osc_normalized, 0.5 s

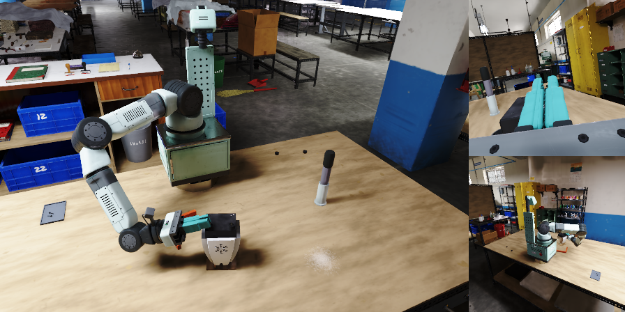R 460 -96 178, 39 87 31, 91 -41 0, 6. Camera 1102 -277 797, -79 33 -52, 38 93 1

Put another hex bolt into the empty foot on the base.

[0.000, 0.000, 0.000, 0.000, 0.000, 0.000, 0.92]
